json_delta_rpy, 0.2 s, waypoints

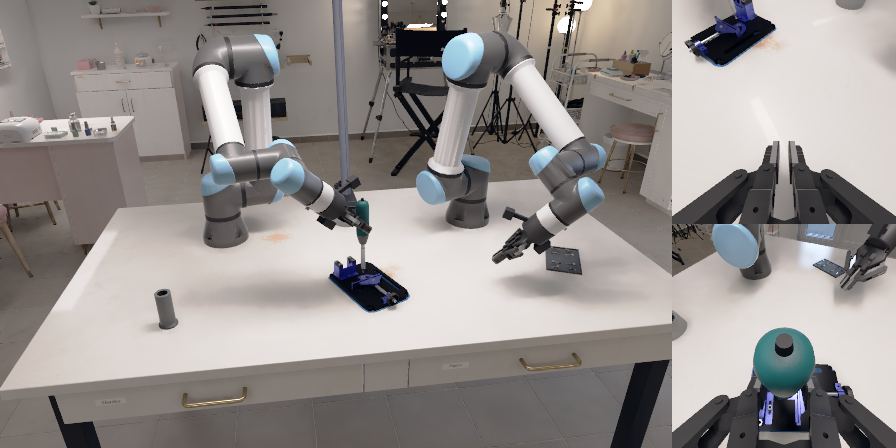R 416 -19 188, -31 67 -67, 91 43 0, 35. L 466 364 87, -32 -58 -75, -88 47 1, 10. Camera 1625 -210 785, -89 9 -44, 12 99 -3

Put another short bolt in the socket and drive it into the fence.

{"right": {"position": {"x": 0.9, "y": -0.1, "z": -9.0}, "rotation": {"roll": 0.3, "pitch": 0.1, "yaw": -0.3}, "grip": 0.29}, "left": {"position": {"x": -15.0, "y": 46.8, "z": -5.7}, "rotation": {"roll": 8.7, "pitch": -4.1, "yaw": -0.8}}}
